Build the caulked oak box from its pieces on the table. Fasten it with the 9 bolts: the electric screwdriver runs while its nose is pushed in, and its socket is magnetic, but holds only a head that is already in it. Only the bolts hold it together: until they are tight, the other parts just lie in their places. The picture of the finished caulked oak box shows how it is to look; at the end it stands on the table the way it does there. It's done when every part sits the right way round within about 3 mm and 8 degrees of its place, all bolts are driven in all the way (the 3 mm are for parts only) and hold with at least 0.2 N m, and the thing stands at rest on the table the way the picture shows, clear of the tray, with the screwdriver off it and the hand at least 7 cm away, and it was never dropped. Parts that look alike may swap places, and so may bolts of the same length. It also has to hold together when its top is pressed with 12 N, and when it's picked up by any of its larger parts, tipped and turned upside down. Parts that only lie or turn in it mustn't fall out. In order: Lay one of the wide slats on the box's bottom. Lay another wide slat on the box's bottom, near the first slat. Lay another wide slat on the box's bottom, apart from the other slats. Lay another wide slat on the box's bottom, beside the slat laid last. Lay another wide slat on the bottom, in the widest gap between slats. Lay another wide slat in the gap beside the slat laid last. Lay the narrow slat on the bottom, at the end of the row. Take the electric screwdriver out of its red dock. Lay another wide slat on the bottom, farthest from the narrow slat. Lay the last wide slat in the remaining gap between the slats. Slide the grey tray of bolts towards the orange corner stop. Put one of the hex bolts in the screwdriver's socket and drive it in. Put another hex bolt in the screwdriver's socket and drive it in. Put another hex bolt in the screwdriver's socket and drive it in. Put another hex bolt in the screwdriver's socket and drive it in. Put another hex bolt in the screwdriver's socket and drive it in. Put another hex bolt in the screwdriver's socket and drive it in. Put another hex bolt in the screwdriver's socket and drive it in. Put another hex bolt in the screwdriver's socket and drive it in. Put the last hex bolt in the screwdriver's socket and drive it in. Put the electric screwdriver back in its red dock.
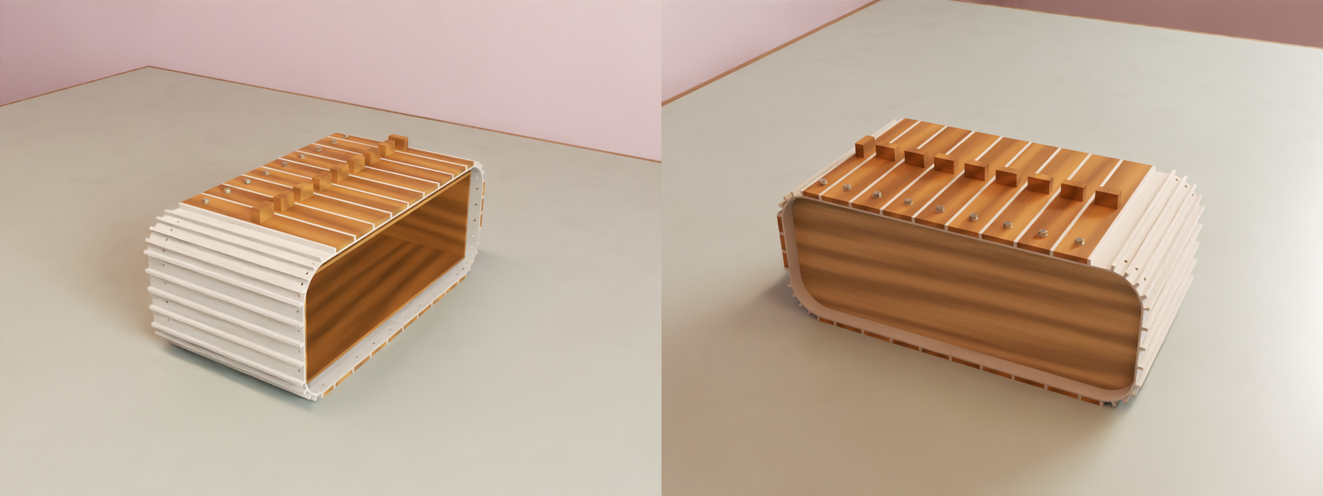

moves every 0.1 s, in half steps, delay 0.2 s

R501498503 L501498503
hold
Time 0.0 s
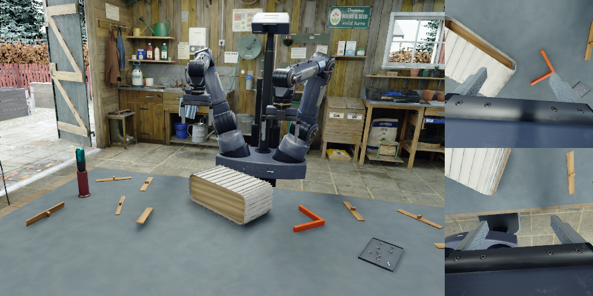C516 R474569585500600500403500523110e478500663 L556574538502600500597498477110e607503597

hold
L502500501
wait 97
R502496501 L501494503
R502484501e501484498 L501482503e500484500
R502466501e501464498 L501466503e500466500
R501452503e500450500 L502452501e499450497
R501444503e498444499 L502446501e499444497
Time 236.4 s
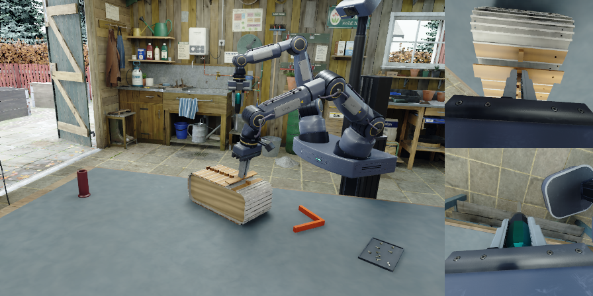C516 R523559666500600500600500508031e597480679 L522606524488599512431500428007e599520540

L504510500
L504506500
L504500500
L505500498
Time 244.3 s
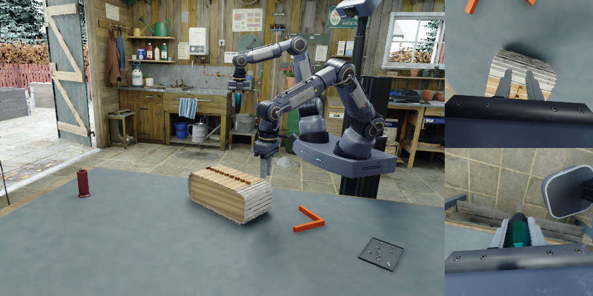C516 R523559666500600500600500508031e597480679 L543600510500600499452499412030e606509542

L589518451500456500540
L586520454500456500540
L585520451501456498540
L587520450501456498540
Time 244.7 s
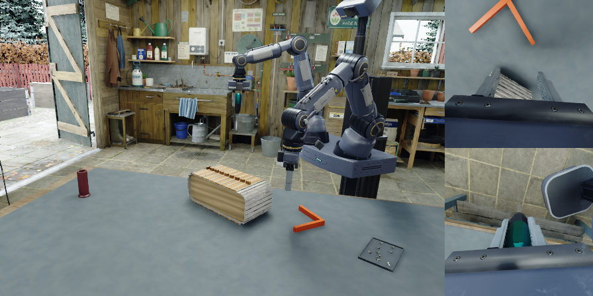C516 R523559666500600500600500508031e597480679 L562605499500600499481499402064e616504538

L584518453500456500500
L587518450498454499500
L584520453500456500500
L587522450500456500500
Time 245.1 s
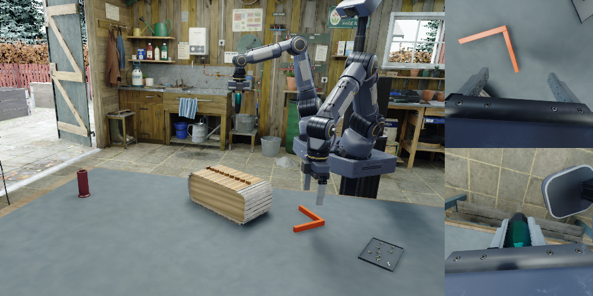C516 R523559665500600500600500508031e597480679 L580609488501600499514499401104e622502534

L587522450500458500500
L586524452500460500500
L588526448500460500500
L587526446500462500500
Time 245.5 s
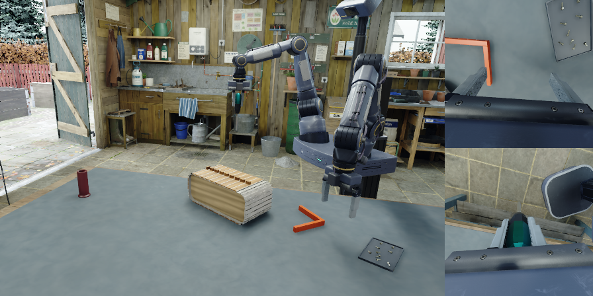C516 R523559665500600500600500508031e597480679 L598614478501600500545500411110e628503529

L584526447498464499500e512526470
L580528451498470499500
L570530460500476500500
L556528469500482500500
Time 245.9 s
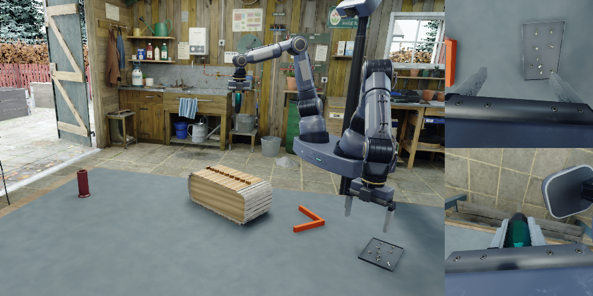C516 R523559665500600500600500508031e597480679 L616620466501600500568499427110e632508522

L534524483498490499500
L518516495
L506506501
hold
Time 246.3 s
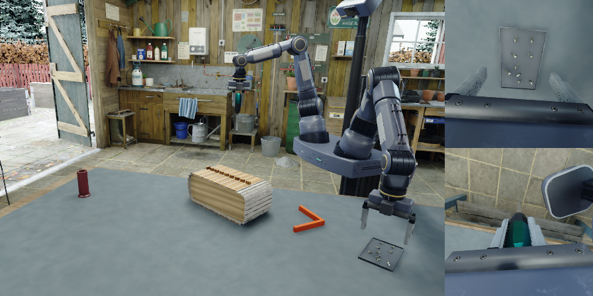C516 R523559665500600500600500508031e597480679 L626626460501600500576499435110e635513517

hold
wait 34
L502504501
L502514501502498501500
L500526500
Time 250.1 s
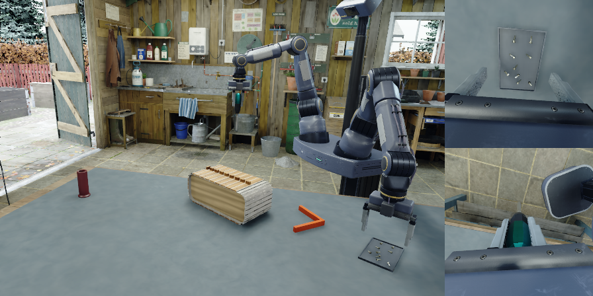C516 R523559665500600500600500508031e597480679 L627627460502600500576499435110e635514516

L503538499
L504544502
L503544504
L501534503
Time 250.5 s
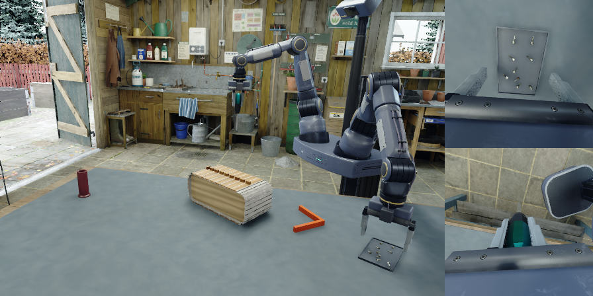C516 R523559665500600500600500508031e597480679 L627633460501600501576500435110e635518514

L501524503
L499512502
hold
hold
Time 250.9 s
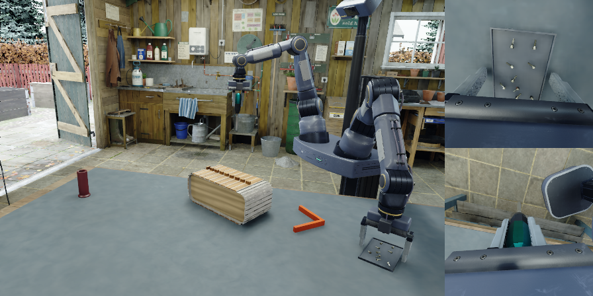C516 R523559665500600500600500508031e597480679 L627641460501600501576500435110e634523511

L502498501499500502460
L502498501499500502460
L502498501500500500460
L501498503
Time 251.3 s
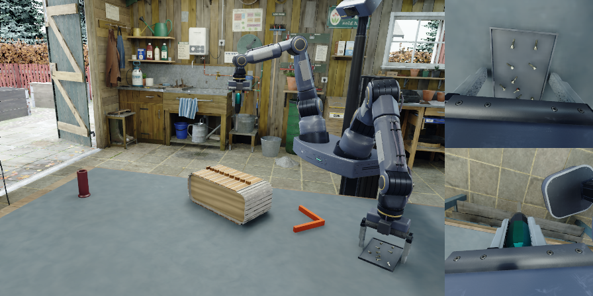C516 R523559665500600500600500508031e597480679 L627641460501600501576500435110e634523511

hold
L501498503500500500460
L501498503500500500490
L501498503500500500490
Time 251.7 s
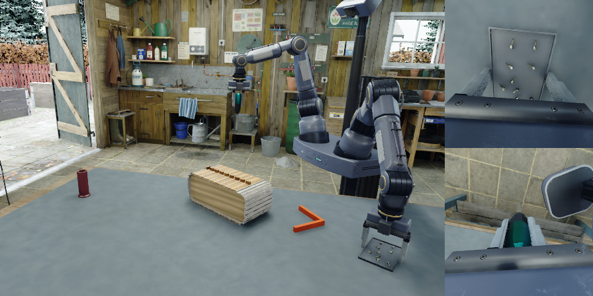C516 R523559665500600500600500508031e597480679 L627641460501600501576500435096e634523511

L501498503500500500490
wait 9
L501496503
L501492503
L500488504
L499484506
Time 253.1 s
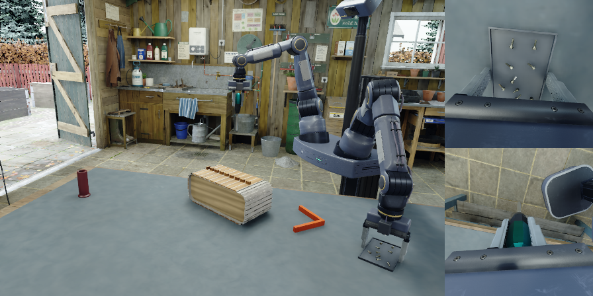C516 R523559665500600500600500508031e597480679 L627641460501600501576500435096e634523511

L499484513
L495486524
L493484534
L491484542
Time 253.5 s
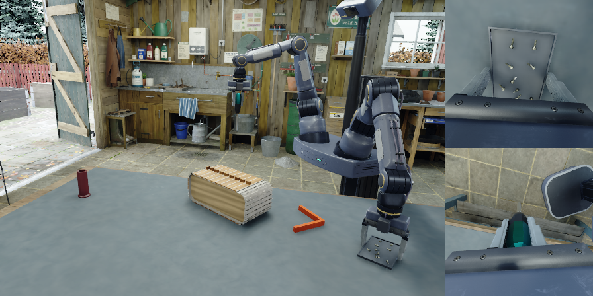C516 R523559665500600500600500508031e597480679 L626640462501600501576500435096e634522512

L490488550
L489492557
L489494561
L488494563
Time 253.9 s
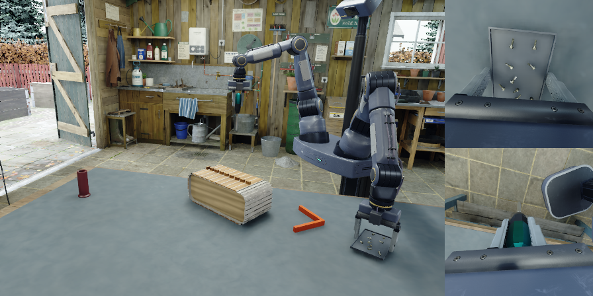C516 R523559665500600500600500508031e597480679 L624639471501600500576499435096e633517515

L487494562
L488490558
L490490555
L491492547
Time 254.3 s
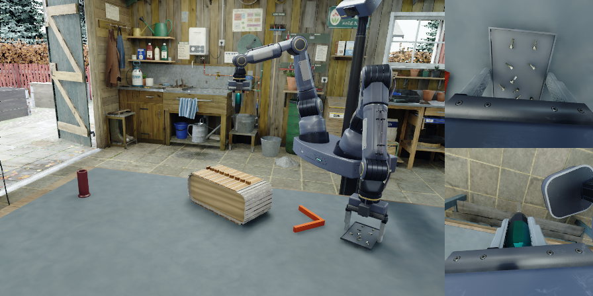C516 R523559665500600500600500508031e597480679 L621639484501600500576499435096e630512520

L492494536
L494494526
L499494517
L500496509
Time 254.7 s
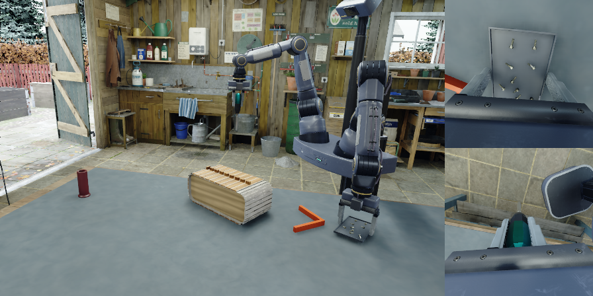C516 R523559665500600500600500508031e597480679 L619639493501600501576500435096e629509523

L501502503
L502504501
L502502501
L501496503
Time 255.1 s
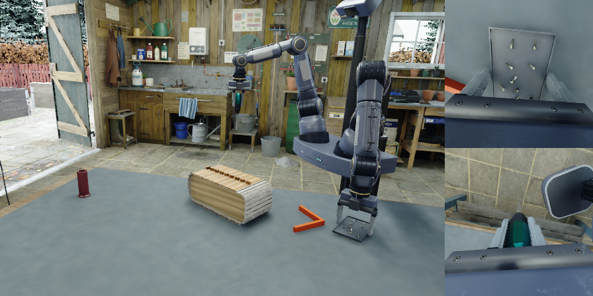C516 R523559665500600500600500508031e597480679 L619641494501600501576500435096e628509523

hold
hold
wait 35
L501498503500500500514
hold
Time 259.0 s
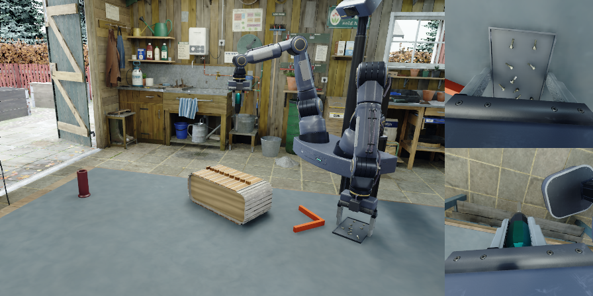C516 R523559665500600500600500508031e597480679 L619641494501600501576500435096e628510523

hold
hold
L502498501
L502494501
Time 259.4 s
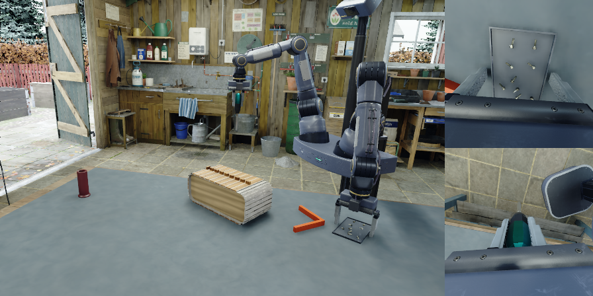C516 R523559666500600500600500508031e597480679 L619641495501600501576500435110e628510523

L502486501
L501472503
L499458502
L498438504
L491420509
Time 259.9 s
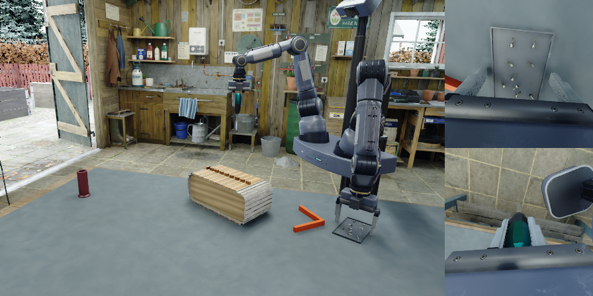C516 R523559665500600500600500508031e597480679 L619638494501600501576500435110e629507524

L475408519e510442564
L460406530500500500500
L447414539
L437420546
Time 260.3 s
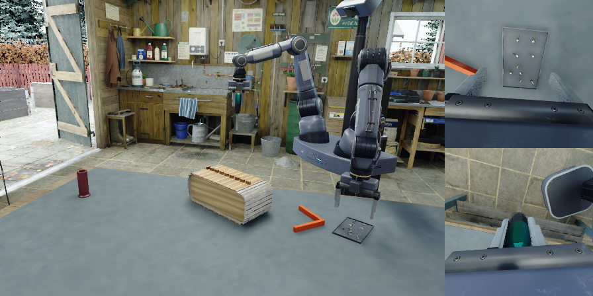C516 R523559665500600500600500508031e597480679 L616622496501600501576500435110e632497535

L432424550
L433432553
L430436556
L428438555
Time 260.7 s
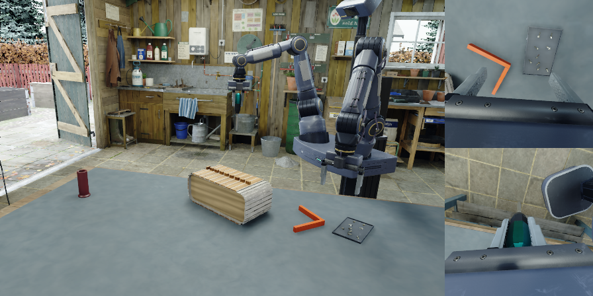C516 R523559666500600500600500508031e597480679 L604605505501600500576499435110e634488548

L426440554
L432444552
L441450545
L450456536
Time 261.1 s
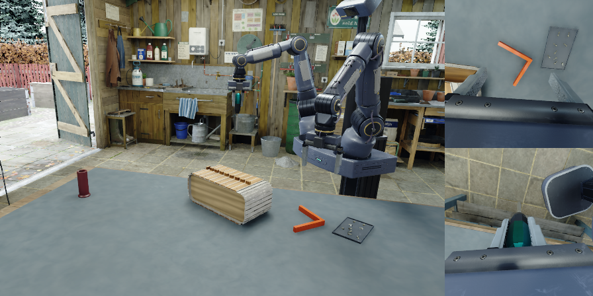C516 R523559666500600500600500508031e597480679 L588591517502600500576499435110e635484556

L468470522
L482480514
L495490506
hold
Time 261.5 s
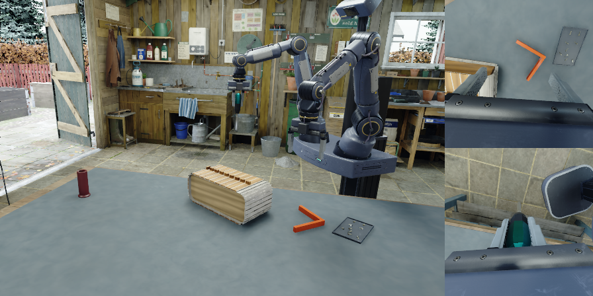C516 R523559666500600500600500508031e597480679 L577583524502600500576498435110e634483560

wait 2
L502498501
B501499504
B503496512
B505492521
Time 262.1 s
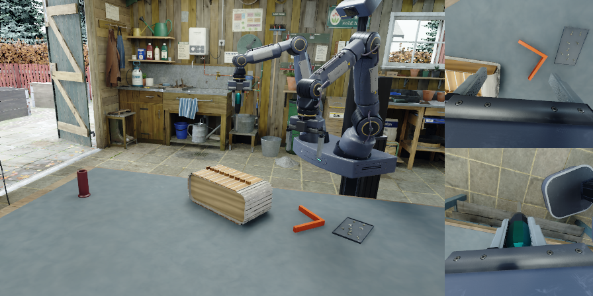C516 R523559666500600500600500508031e597480679 L576581525502600500576499435110e634483560

B508489531
B511486541
B513483549
B515481557
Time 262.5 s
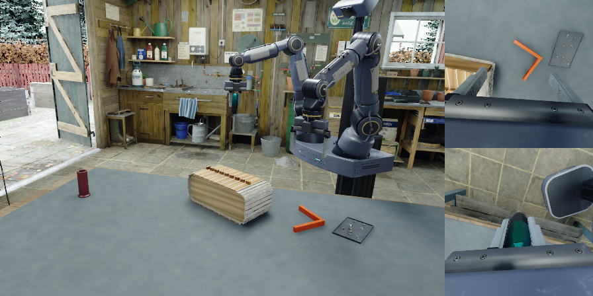C516 R517559658500600500599500516031e591480678 L581581522502600500581499441110e636483561

B517479564
B518477569
B520475576
B521474577
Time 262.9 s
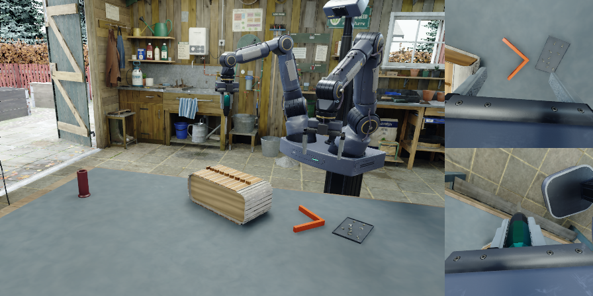C516 R504559635500600500593500535031e572480669 L594581515502600500591499459110e640483565

B522472582
B522472583
B523473583
B522474579
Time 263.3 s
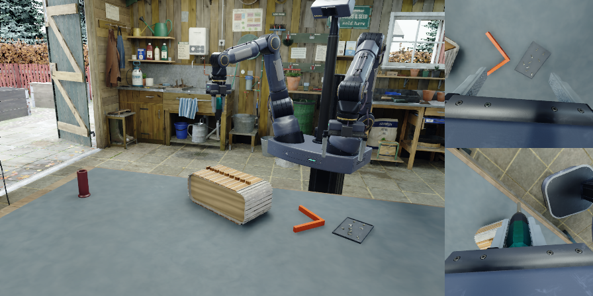C516 R496559610500600500584500554031e558480659 L609581511501600501598499479110e643483569

B521474578
B519476572
B518477568
B517479562
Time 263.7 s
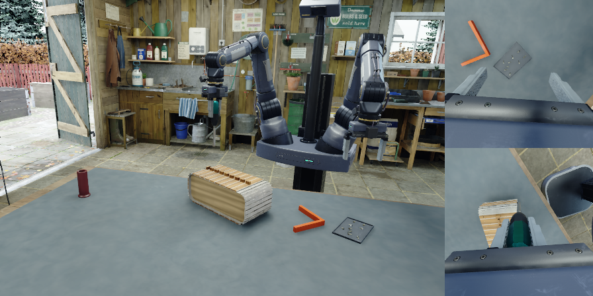C516 R493560580500600500569500572031e542480642 L627581510501600501600499502110e646483575

B515482555
B513484549
B510487539
B507489531
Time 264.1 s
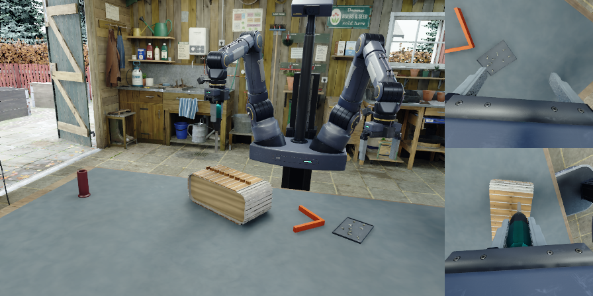C516 R496560557500600500555500584031e532480626 L640581513501600501598499520110e648483580

B505493521
B503496510
hold
hold
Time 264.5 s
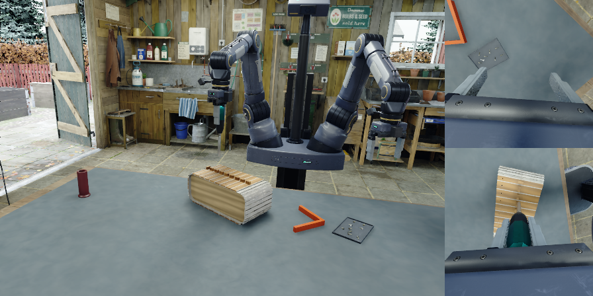C516 R499559547500600500548500588031e529480617 L646581515501600501596499528110e648483583

hold
hold
hold
hold
hold
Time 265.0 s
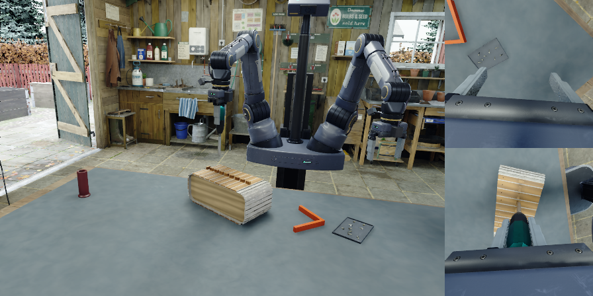C516 R499559547500600500548500588031e528480617 L646581514501600501596499528110e648483583

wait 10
R504490500 L496506498
R512480497500498500500 L490514493500502500500
R524478487500480500500 L485526489500520500500
R534484478500458500500 L482536487500544500460
R541490473500442500500 L483542485500560500460
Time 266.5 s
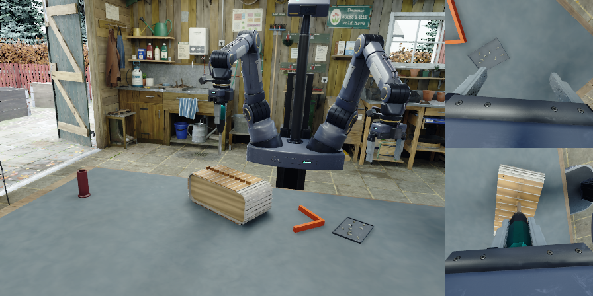C516 R501557546500600500546500589031e529480617 L644584513501600501597499526110e646484580

R541494473500434500500 L483540485500568500460
R539496474500430500500 L484538486499572502460
R538498476500432500500 L485536489499572502460
R537500477500430500500 L487536490498572499460
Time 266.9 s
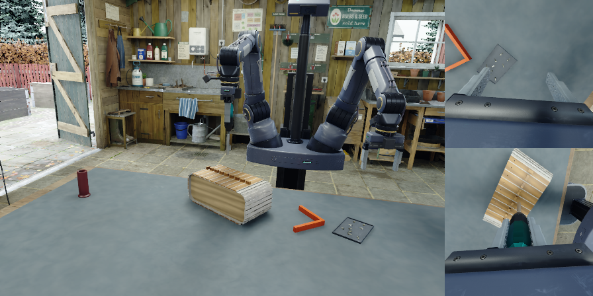C516 R508556541500600500510500600031e530480614 L641591510501600502599499487092e646487574

R534500478498430499500 L485534489498570499460
R533500482498430499500 L485532491500572500460
R529502485500432500500 L489530490500572500460
R530502483500430500500 L489528490499572502469
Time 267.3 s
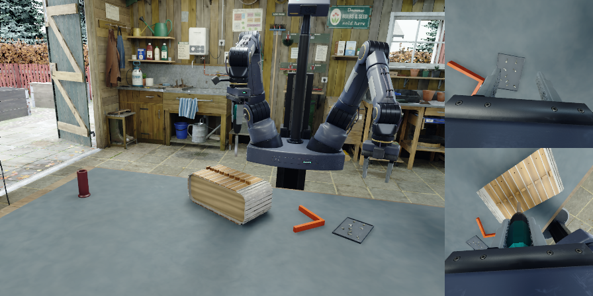C516 R515556535500600500458500591031e530481611 L637600508501600501579499438054e647491568

R531502481500428500500 L488530492499572502500
R528500482500432500500 L488530492498570499500
R530500483500430500500 L486530491498572499500
R528502482500430500500 L485530491500572500500
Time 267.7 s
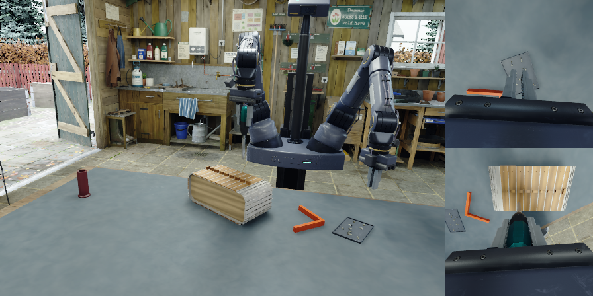C516 R522557531500600500419500558031e529483608 L635606505501600500536500407008e650495562

R528502482500430500500 L486530491500572500500
R528502482500430500500 L486530491500572500500e503526475
R529502485500430500500 L486532491500572500500
R530502483500428500500 L486534491499572502500
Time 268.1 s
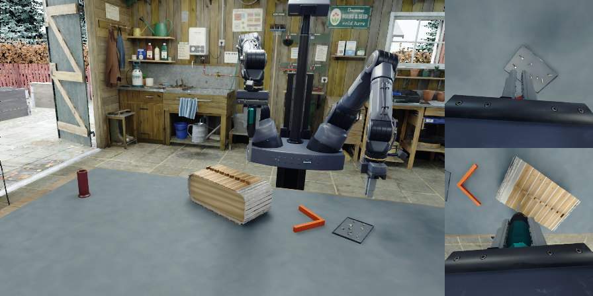C516 R528558526500600500400500509031e529484604 L632613503501600500482500402008e652501557

R530502483500428500500 L487536490499572502500
R531500481498430499500 L486540487500572500500
R531502481498430499500 L485542489498572499500
R529504480500430500500 L486540491497562501500
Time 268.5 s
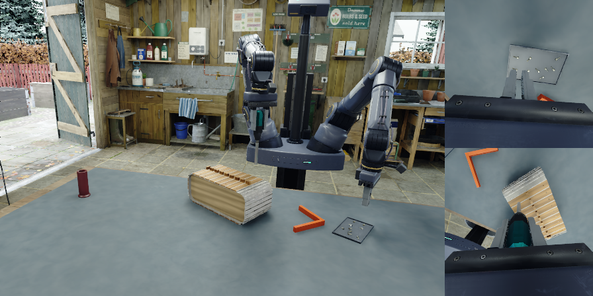C516 R534559522500600500409500458031e529487599 L629621501500600500435500424008e653507551

R531504481500430500500 L488536492499552502500
R533504480500430500500 L494530495500532500500
R533506480500432500500 L496522498500514500500
R535506477500430500500e515518467 L497512501
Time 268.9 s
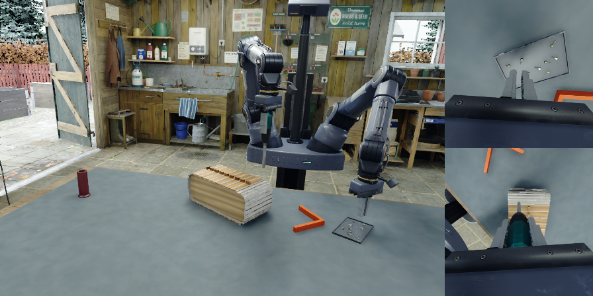C516 R541560517500600500443500418031e529489594 L626630498500600500407499463008e655515545

R537508477498432499500
R537512477498438499500
R529514480500448500500
R519514487500468500500
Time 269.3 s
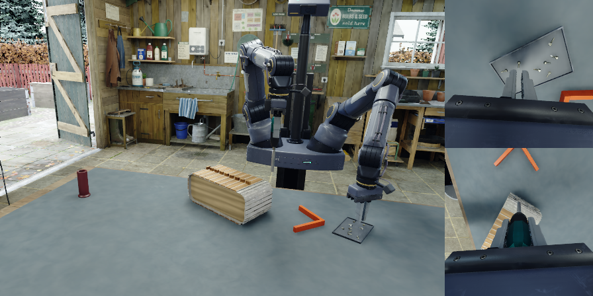C516 R549562512500600500491500400031e532493588 L626633498499600500405499469008e654517544

R511516494500486500500
R505510498
R502502501
R501496503498500499500
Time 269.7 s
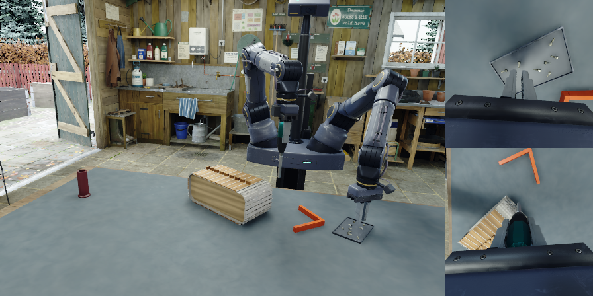C516 R554566508500600500517500402031e533496583 L626633498499600500405499468008e654517544

hold
hold
hold
hold
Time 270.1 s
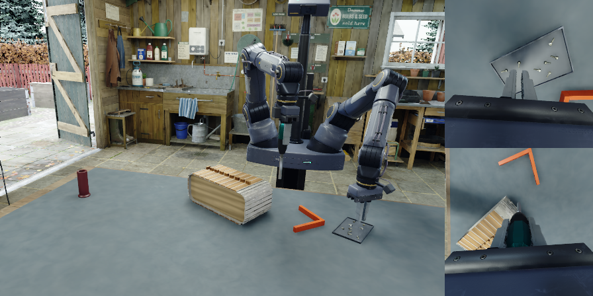C516 R555567508500600499518499402031e533496583 L626633498499600500405499468008e654517544

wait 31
L501504503500502500500
L503514504498504499500
R499498502 L503522504498504499500
L502524505
L501520503500502500500
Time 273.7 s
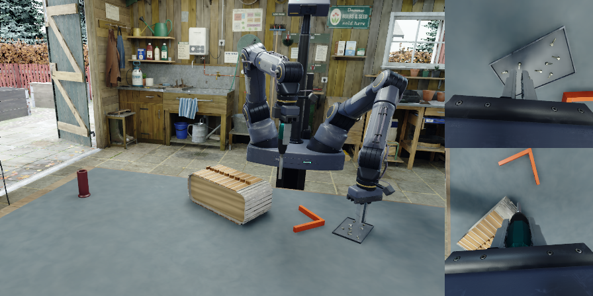C516 R555567508500600499518499402031e533496583 L626636498500600499404500470008e654519543

L499514502
L497510501
L499506502
L499502502
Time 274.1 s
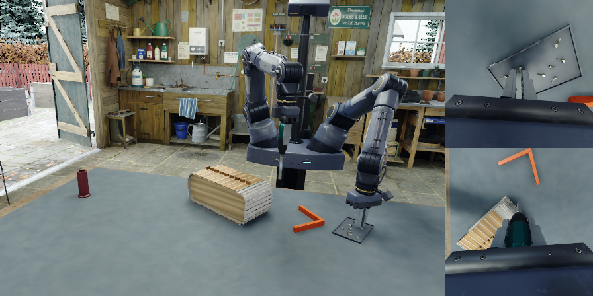C516 R555567508500600499518499402031e533496583 L626640498500600500404500471008e654521542

L499502502
L499502502
hold
hold
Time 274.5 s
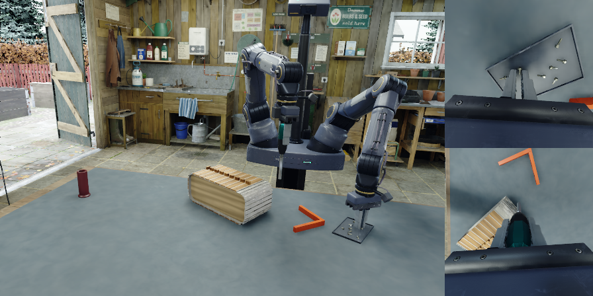C516 R555567508500600499518499402031e533496583 L626641498500600500404500471008e654522541

hold
hold
hold
hold
L499500502500500500492
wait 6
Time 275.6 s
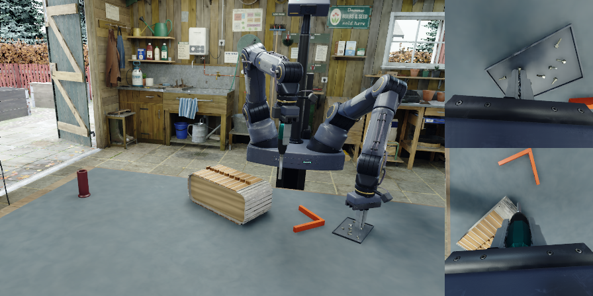C516 R555567508500600499518499402031e533496583 L626641498500600500404499471001e654522541

hold
hold
hold
hold
